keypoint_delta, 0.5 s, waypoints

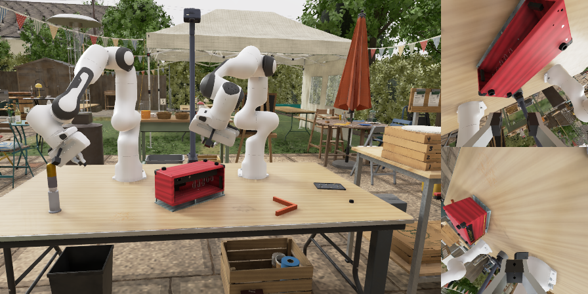R -599 333 1284, 62 78 12, -77 57 29, 1. L -47 239 1294, -31 84 44, -93 -36 3, 31. Camera 1281, 0 19 98, 100 -2 0

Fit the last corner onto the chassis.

R588477512531463502546457511 L437512474494451553460484514
